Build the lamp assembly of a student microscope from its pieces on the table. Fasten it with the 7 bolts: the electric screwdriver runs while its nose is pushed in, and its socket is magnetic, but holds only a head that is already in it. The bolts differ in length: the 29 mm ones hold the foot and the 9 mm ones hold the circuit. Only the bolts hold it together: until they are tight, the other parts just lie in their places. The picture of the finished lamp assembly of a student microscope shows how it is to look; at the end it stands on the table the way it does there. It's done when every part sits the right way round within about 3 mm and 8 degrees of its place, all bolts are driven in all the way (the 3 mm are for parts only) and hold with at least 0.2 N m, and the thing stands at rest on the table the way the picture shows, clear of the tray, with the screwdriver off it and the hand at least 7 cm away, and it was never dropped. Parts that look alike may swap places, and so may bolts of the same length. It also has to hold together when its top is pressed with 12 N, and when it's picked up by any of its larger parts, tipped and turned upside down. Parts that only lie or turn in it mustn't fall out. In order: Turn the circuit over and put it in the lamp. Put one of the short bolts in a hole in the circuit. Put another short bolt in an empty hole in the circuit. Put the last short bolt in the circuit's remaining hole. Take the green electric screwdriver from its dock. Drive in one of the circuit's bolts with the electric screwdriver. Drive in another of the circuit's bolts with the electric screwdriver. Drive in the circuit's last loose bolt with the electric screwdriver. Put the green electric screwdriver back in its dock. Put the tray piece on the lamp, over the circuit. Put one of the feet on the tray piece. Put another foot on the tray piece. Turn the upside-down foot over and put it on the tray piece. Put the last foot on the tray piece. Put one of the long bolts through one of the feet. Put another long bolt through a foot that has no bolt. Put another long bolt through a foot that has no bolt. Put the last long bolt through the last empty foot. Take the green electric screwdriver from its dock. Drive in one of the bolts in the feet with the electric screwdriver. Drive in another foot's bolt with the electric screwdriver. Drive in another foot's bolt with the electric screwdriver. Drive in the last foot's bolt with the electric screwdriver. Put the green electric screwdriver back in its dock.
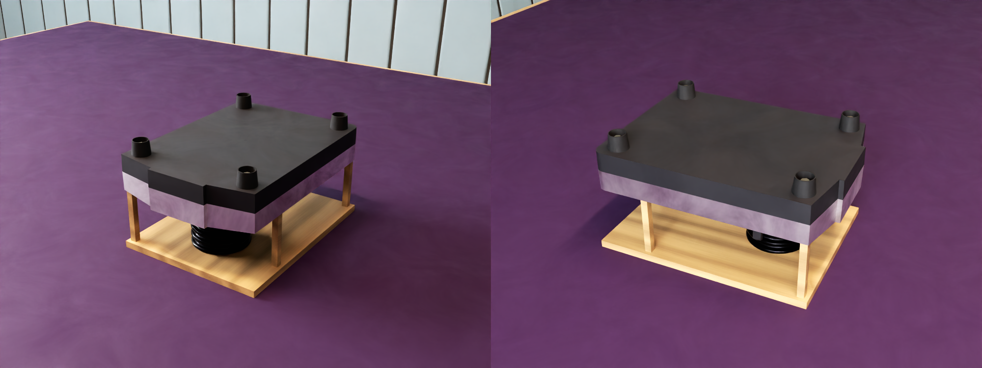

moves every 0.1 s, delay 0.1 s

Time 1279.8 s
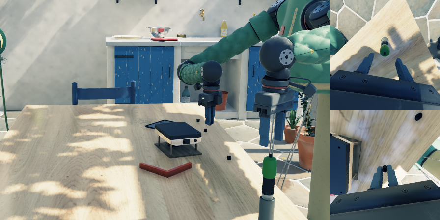C514 R545628721500600500564500577014e531594845 L567589530500600500432500427059e684511577

R466478495
R464483494
R465491495
R466497496e494489493
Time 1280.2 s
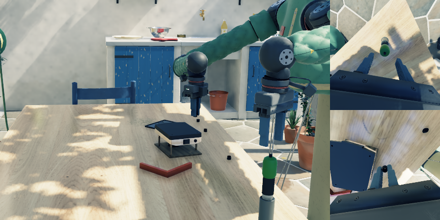C514 R530620719500600500564500577014e526586843 L567589530500600500432500427059e684511577

R474502497
R483503498
R492503499
hold
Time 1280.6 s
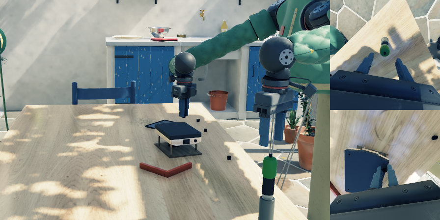C514 R519621717500600500564500577014e525583843 L567589530500600500432500427059e684511577

R500499502
hold
hold
hold
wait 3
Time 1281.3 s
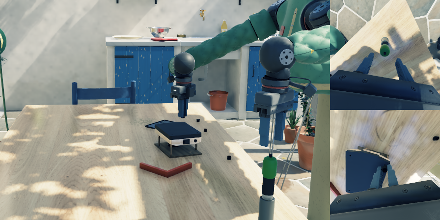C514 R519621718500600500564500577014e525583843 L567589530500600500432500427059e684511577

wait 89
R501500500
R501502500
R501505501
R501507501500499501500
R501507501
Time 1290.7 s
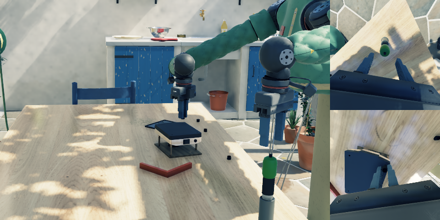C514 R519623717500600500564500577014e525584843 L567589530500600500432500427059e684511577

R501506501499500501500
R500504501
R500502501
R501501501
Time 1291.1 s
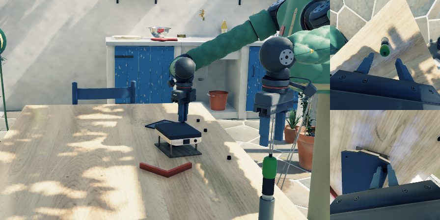C514 R519626717499600499563501578014e526586843 L567589530500600500432500427059e684511577

hold
hold
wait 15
R501499501500500500510
hold
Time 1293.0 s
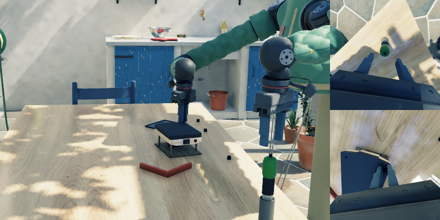C514 R519627717499600499563501578014e526586843 L567589530500600500432500427059e684511577

hold
hold
hold
R501497501
R501495501
